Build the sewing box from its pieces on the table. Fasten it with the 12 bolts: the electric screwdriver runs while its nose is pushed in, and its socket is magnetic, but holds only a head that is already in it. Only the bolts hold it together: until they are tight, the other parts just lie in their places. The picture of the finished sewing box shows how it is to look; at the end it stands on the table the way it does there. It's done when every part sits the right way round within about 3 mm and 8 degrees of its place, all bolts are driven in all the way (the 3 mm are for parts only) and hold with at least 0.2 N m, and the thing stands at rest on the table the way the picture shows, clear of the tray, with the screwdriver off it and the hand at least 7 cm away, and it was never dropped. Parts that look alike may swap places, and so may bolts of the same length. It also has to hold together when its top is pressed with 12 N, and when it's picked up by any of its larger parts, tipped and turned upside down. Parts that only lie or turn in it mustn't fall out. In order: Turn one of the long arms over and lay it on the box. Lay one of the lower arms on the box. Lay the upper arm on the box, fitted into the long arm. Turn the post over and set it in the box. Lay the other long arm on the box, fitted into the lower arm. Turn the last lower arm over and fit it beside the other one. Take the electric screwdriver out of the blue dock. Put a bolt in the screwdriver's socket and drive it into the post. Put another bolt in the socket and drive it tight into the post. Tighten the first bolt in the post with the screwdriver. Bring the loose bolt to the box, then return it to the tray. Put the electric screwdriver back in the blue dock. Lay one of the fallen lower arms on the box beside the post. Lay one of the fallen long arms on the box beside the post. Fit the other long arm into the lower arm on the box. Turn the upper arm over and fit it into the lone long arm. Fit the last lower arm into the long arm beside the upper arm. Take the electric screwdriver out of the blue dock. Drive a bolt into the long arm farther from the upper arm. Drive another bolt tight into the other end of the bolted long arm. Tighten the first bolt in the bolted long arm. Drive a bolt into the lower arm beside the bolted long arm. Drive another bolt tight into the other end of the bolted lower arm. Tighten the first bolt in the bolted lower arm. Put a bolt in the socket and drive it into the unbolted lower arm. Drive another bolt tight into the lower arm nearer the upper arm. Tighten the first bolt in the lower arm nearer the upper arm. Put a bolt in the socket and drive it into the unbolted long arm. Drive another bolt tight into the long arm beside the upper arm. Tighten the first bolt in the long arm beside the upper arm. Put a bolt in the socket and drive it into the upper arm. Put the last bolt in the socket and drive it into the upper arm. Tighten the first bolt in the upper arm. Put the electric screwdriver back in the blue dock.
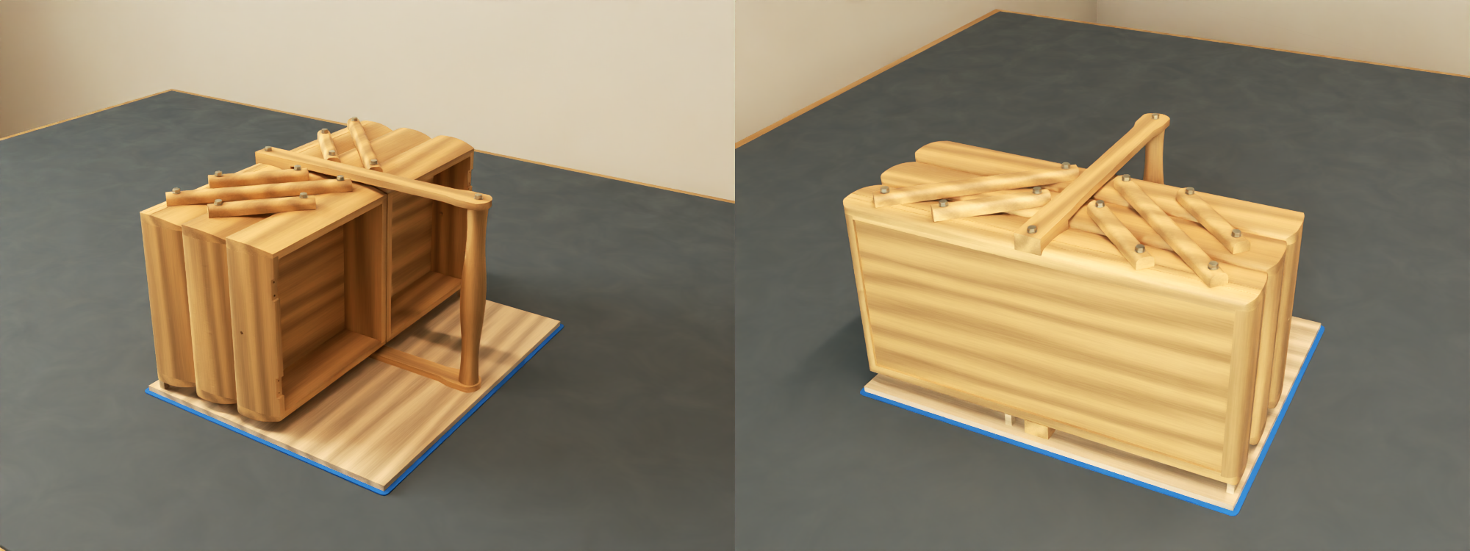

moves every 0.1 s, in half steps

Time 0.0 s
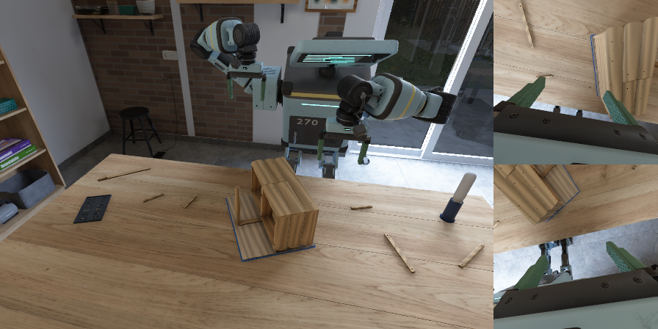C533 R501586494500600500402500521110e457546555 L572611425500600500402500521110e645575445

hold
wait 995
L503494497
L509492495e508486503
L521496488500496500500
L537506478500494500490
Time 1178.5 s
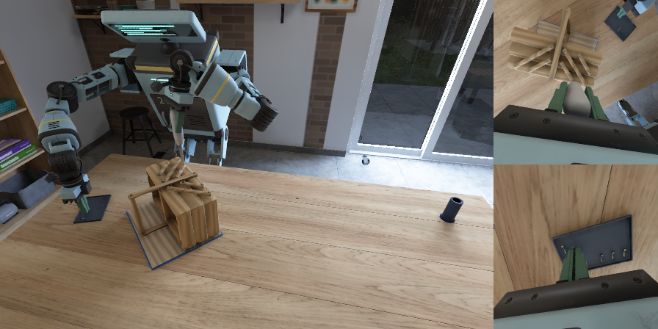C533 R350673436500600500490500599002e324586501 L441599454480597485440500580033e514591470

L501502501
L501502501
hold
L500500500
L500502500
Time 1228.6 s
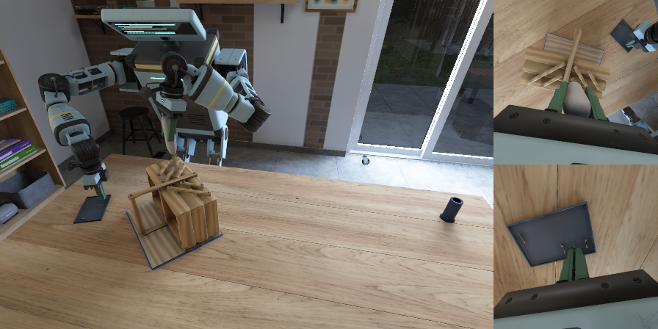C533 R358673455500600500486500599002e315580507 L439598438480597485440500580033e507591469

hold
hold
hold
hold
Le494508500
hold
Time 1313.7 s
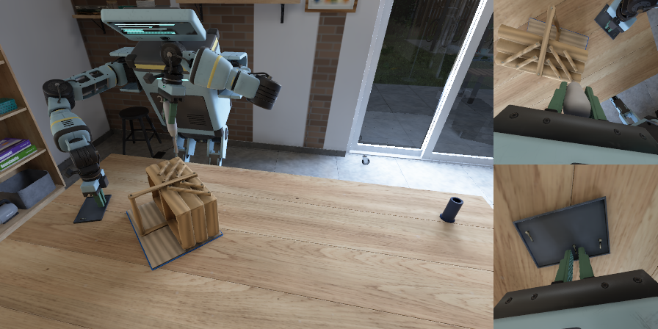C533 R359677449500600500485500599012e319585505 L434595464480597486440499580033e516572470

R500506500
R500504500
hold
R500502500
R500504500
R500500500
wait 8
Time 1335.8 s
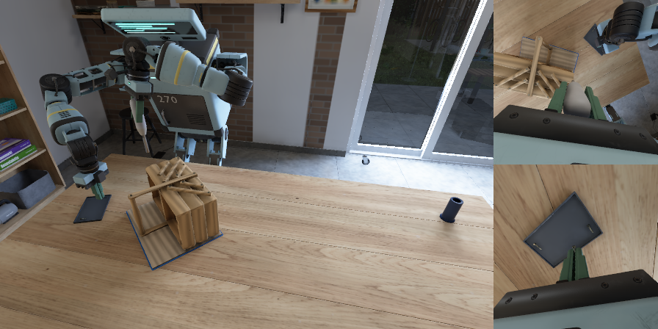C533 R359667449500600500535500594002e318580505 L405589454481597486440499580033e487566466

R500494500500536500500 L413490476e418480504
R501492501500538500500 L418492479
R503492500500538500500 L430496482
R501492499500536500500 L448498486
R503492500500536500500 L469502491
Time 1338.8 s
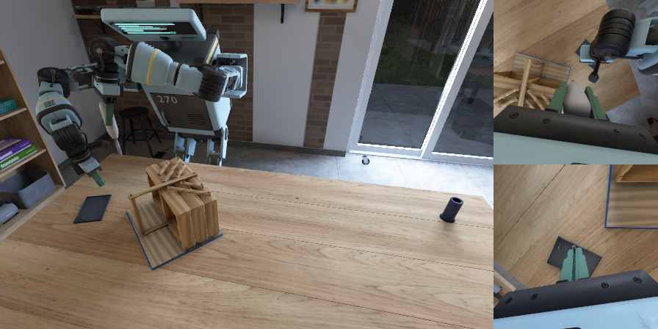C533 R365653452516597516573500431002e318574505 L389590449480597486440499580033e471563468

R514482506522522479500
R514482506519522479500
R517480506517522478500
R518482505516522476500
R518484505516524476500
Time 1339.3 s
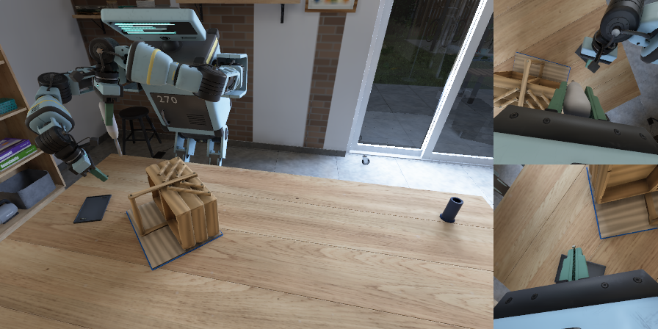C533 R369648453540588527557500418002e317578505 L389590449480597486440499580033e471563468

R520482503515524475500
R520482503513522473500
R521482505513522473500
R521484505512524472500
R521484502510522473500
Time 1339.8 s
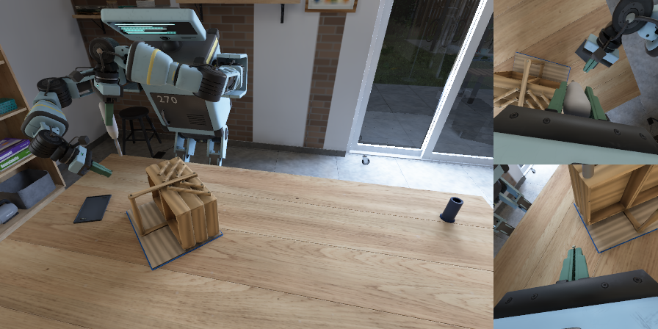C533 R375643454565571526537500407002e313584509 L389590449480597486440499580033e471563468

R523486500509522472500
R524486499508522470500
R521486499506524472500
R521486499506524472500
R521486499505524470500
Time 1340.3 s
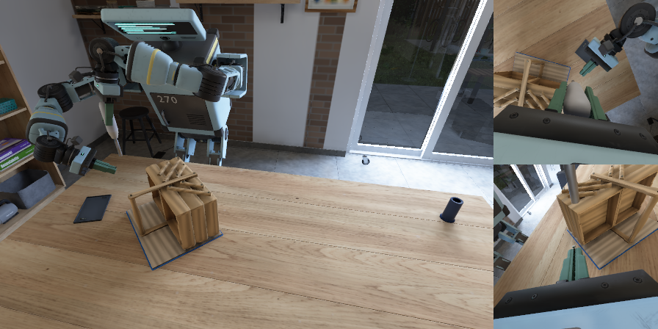C533 R382638454588547512514500401002e306593516 L389590449480597486440499580033e471564468

R523486498502522470500
R521486496501522472500
R520486495501524472500
R520486495499524470500e485532528
R518488496498522469500
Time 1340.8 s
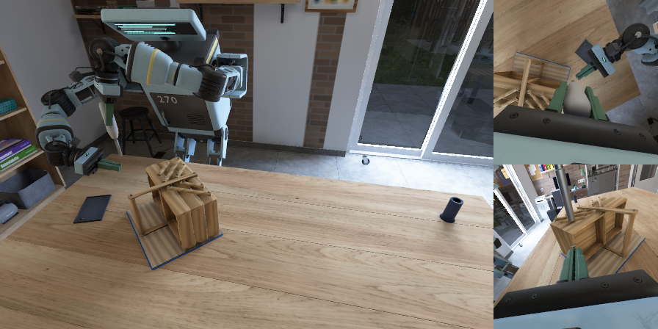C533 R387635453597524494494499400002e302600522 L389590449480597486440499580033e471564467

R519486493496522470500
R519486493498520474500
R520486495496516479500
R518488496496512484500
R514492497497508491500
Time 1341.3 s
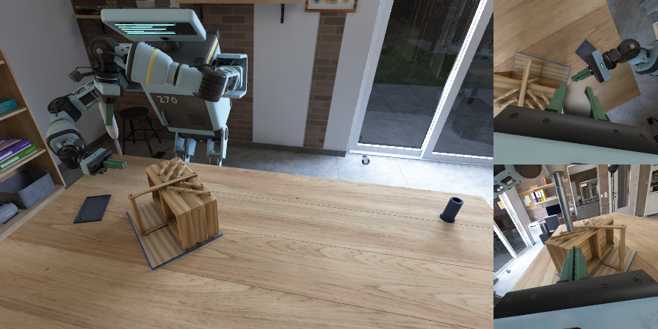C533 R392632451598504479479500402002e302610528 L389590449480597486440499580033e471564468

R511494497
hold
hold
hold
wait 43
L506508500
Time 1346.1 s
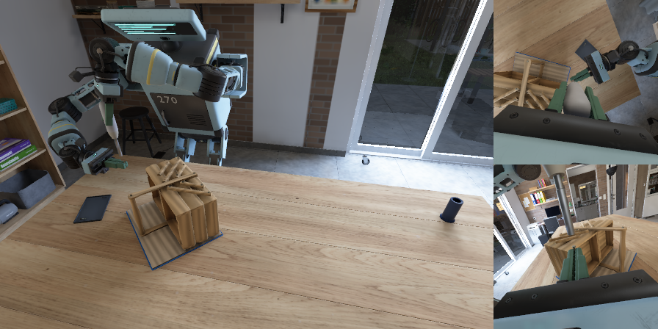C533 R393631451598503478478499402002e302610528 L389590449480597486440499580033e471564468

L510518502
L510520502
L504516501
L500516500
L500516500
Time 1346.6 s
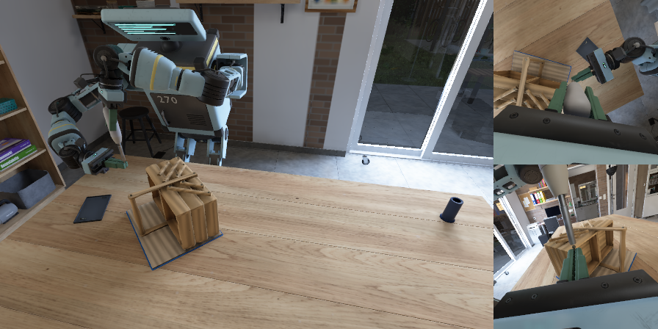C533 R393631451598503478478499402002e302610528 L390595449480597486440499580033e473567467

L500514500
R500496500 L500512500
L500512500
L500512500
L501512501
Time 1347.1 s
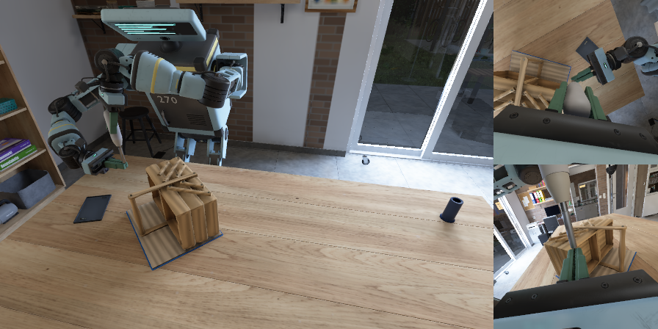C533 R393632451598504478478499402002e302610528 L390597450480597486440499580033e474568466

L500510500
L500510500
L500512500
hold
hold
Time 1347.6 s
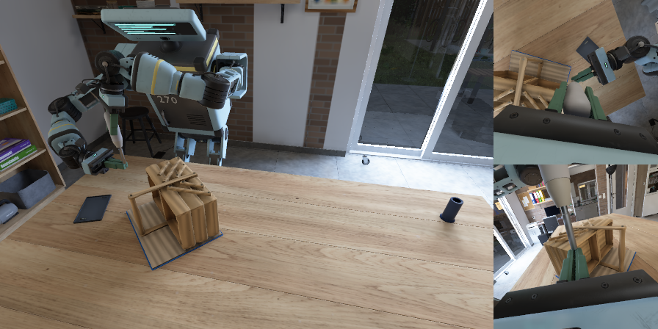C533 R393632451597504478478500402002e302610528 L390598450480597486440499580033e474569466

hold
hold
hold
hold
hold
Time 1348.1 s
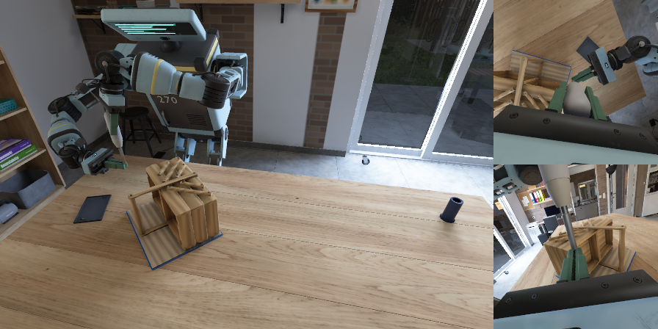C533 R393631451597504478478499402002e302610528 L390598449480597486440499580033e474569466

hold
R501496501499500499507
L500506500
L500500500
L500496500
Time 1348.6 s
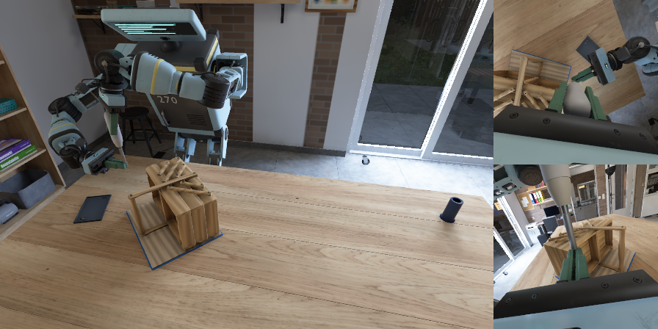C533 R393631451597504477477499403002e302610528 L390597449480597487440499580033e473569466

R500496500 L499498501
R501498501501498499523
hold
L501502501
Le503492500
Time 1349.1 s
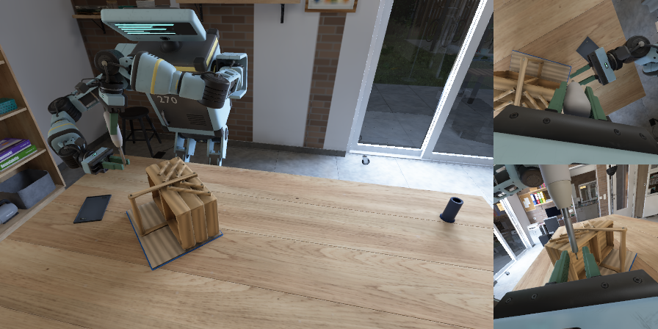C533 R393630451598503478478500402025e302610528 L390598449480597486440499580033e474569466

hold
L500496500
L500492500
R496502501 L501478499
R490502501 L506464497
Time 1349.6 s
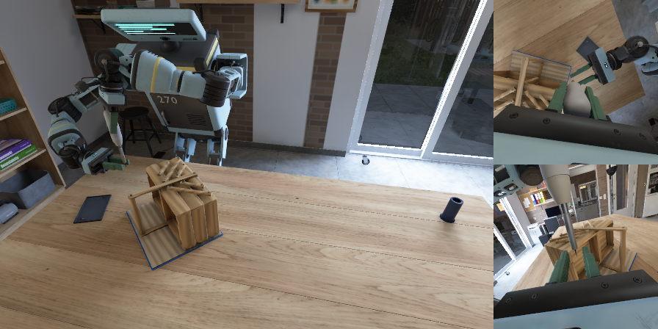C533 R393631451598503478478500402025e302610528 L390596449480597486440499580033e474567466

R482500504500500503500 L523464489
R474502508500496506500 L543476478
R471504511501490513500 L567490466
R471504511504484518500 L584500458
R474506511504480524500 L590504455e579510496
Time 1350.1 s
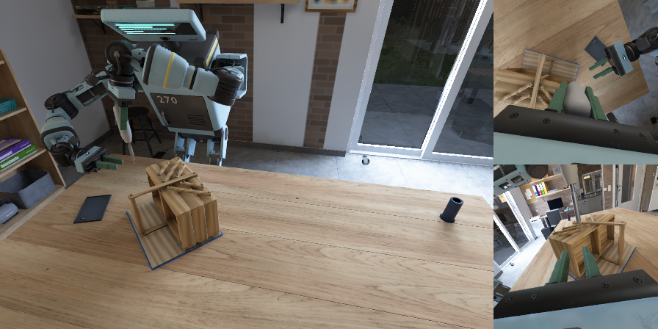C533 R386632453598512485485499401025e299605528 L404591443480597486440499580033e485567466

R477510511505478528500 L590508455
R479510512504476530500 L587506458
R477506511501476530500 L581506461
R476510512499476531500 L564510469
R476510512498476530500 L543512478e535506508
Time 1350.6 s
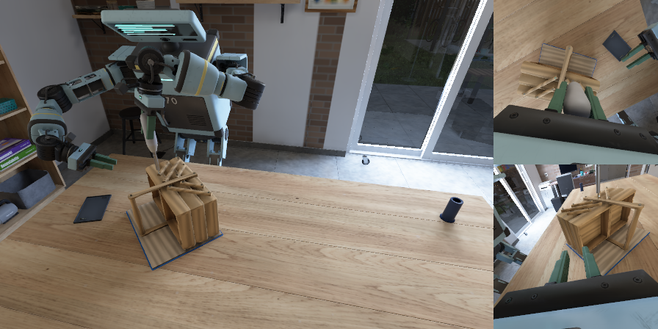C533 R379634456592539506507499400025e300594522 L427593432480597486440499580033e503570467

R474510511498476530500 L521510491
R476512509495476530503 L506508497
R476518509495476530500
R476512507492476530497
R476512509492476530500
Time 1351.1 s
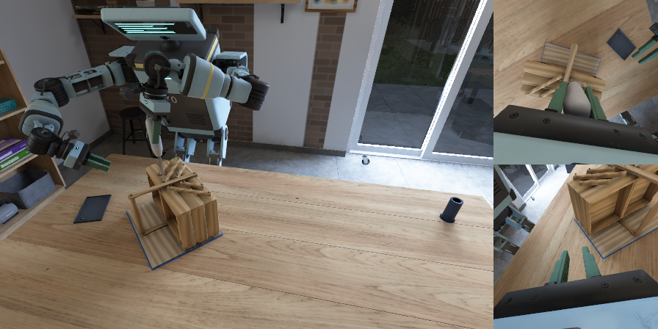C533 R372638458575563522529499404025e305585516 L429596431480597486440499580033e506571468

R476516509491476528500
R476516507488478528500
R477518505488478528497
R479520507488476528500
R480520505487476527497
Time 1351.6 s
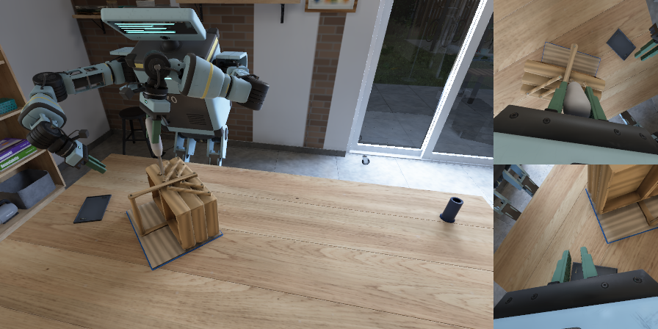C533 R366643460550582528550500413019e308579513 L429596431480597486440499580033e506571467

R480520502485476525500
R480520502484476524497
R482522501481478524500
R483522500481478524500
R484522501480476522500
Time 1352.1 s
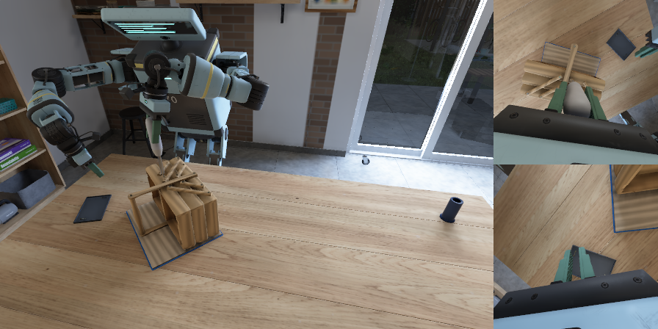C533 R360649461524595522567500426013e309575512 L429596431480597486440499580033e506571467

R486520497478476521500
R486522497478476521500e501482499
R487520498480476519503
R490518498481476515500
R492514497483472511500
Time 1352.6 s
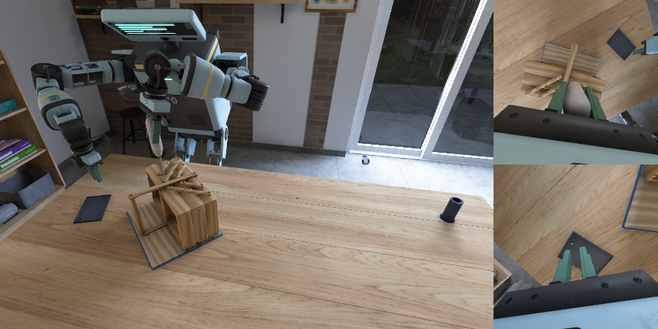C533 R357654460503600505583500444016e309571512 L429595431480597486440499580033e505571467

R493514498490468507497
R494510500494466503500
R497510500497464500500
R499510501499464501500
R499508501499462501500
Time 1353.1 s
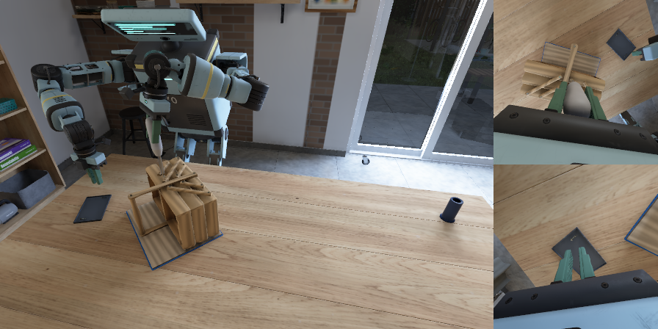C533 R356657459500600499596500473013e308572512 L429596431480597486440499580033e505571467

R499506501500462500500
R496506501501462499503
R496508501500464500500e501500499
R499508501500464500497
R501506501500462500500
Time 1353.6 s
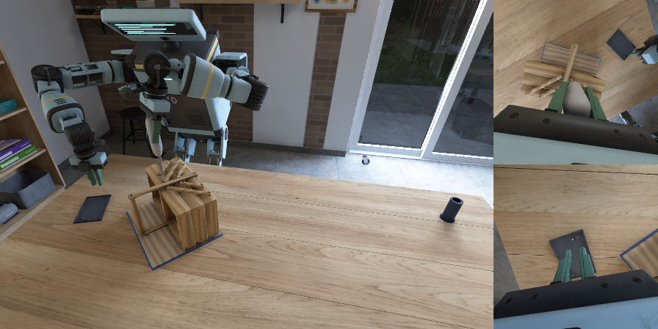C533 R355659459500600499600500509013e308573512 L429595431480597486440499580033e505571467

R499508501500462500500
R496508501500462500500
R497508500500462500500
R497508500500464500500
R497506500500464500503
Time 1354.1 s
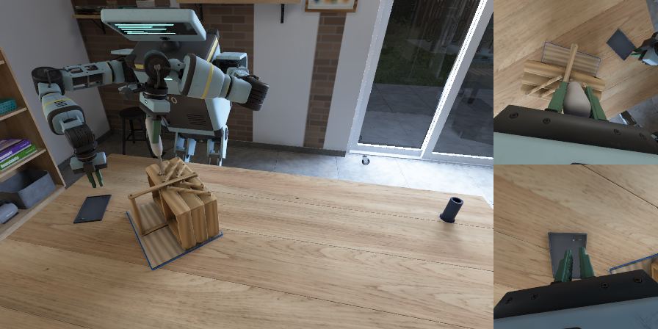C533 R354662459500600499590500544013e308575513 L429596431480597486440499580033e505571467

R497506500500462500500
R499508501500462500500
R499508501500462500497e501498499
R499506501500464500500
R497506500500464500500
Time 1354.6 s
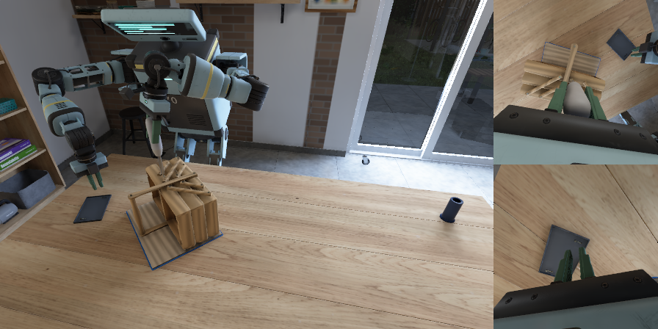C533 R354663459500600499569500573013e308576512 L429596431480597486440499580033e505572467

R496508501500462500500
R497508503500462500500
R499508501500462500500
R500506500500462500503
R497506500500462500500
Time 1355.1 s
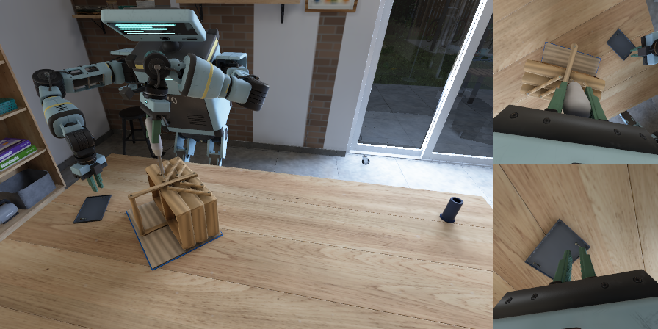C533 R353665459500600500538500592016e308577513 L429596431480597486440499580033e505572467

R497508500500464500497
R497508500500464500500
R499508501500462500500
R499508501500464500500e501498499
R499510501500466500500
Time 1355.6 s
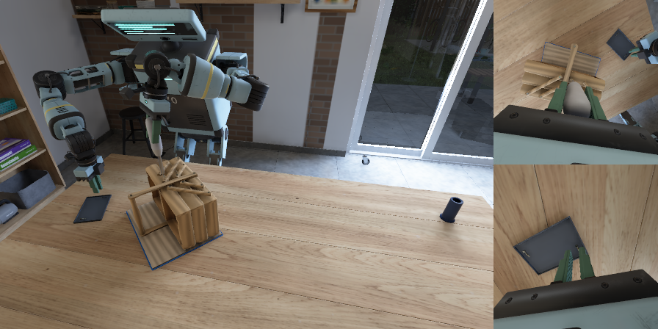C533 R353668460500600500500500600013e308578512 L429596431480597486440499580033e505572467

R499512501500470500500
R499516501500478500503
R499516501500488500500
R500512500500494500497
R500506500
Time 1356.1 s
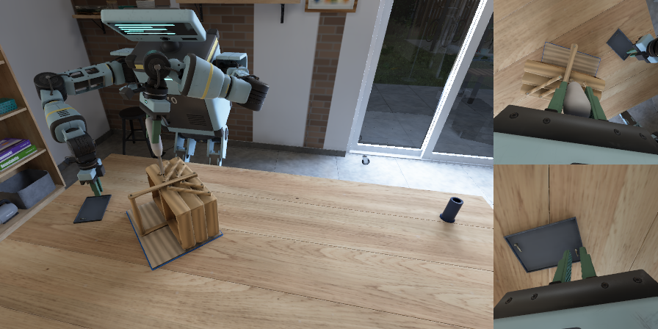C533 R352672460500600500485500599013e308581512 L429596431480597486440499580033e505572467

hold
hold
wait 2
R500500500500500500503
hold
R500500500500500500497
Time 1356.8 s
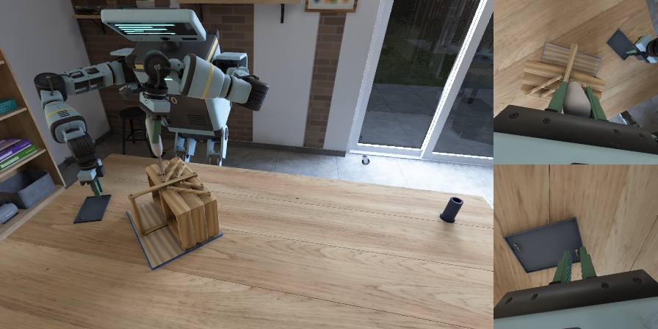C533 R352672460500600500485500599016e308581512 L429596431480597486440499580033e505572467

hold
R500500500500500500496
hold
hold
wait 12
R503506500
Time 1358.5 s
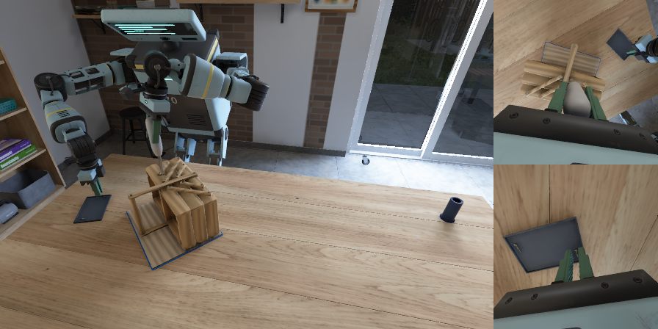C533 R353672460500600500485500599011e309581512 L429596431480597486440499580033e505572467

R507514502500498500500
R508520503
R507518502499498499500
R504512499
R501506499
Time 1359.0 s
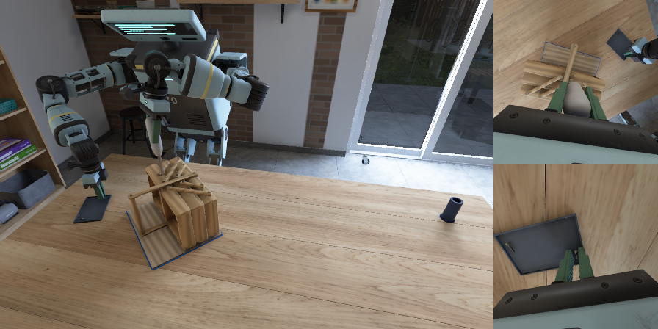C533 R354676460501600499484501599011e309583511 L429596431480597486440499580033e505572467

R500502497
R500502494
R502500493
R502500493
R502500493
